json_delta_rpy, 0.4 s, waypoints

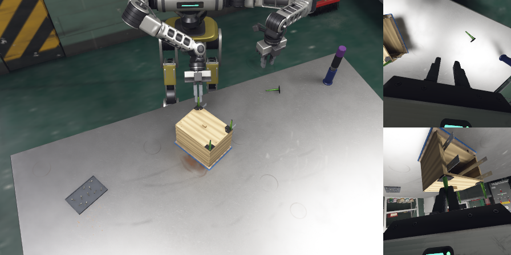R 491 23 943, 74 1 -67, -2 100 0, 8. L 400 311 1057, 0 1 -100, -44 90 1, 30. Base. Camera 1468 -22 2148, -57 1 -82, 3 100 -1

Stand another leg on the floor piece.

{"right": {"position": {"x": -0.1, "y": 0.3, "z": -4.8}, "grip": 0.00}, "base": {"forward": -0.2, "left": 0.0, "turn_left": 0.0}}
